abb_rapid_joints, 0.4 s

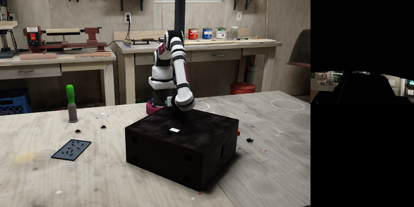R joints 7 60 76 -62 150 -61, 263 -34 150, -93 10 -36, -11 -99 1, 31. Camera 1333 -389 553, -91 24 -34, 26 97 0
MoveAbsJ [6.9,59.9,75.7,-62.4,150.0,-61.3], vmax, fine, tool0;
g_MoveTo 31.1;

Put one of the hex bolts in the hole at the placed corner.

MoveAbsJ [6.8,58.1,76.5,-64.4,152.4,-63.4], vmax, fine, tool0;
